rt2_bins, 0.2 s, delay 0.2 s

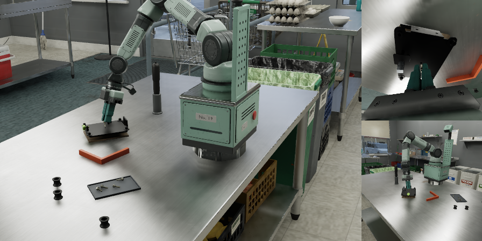R 478 47 65, 10 34 -93, -94 33 2, 8. Camera -629 1469 713, 44 -83 -35, -88 -47 -2

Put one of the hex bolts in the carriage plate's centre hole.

0 128 127 125 128 128 128 237
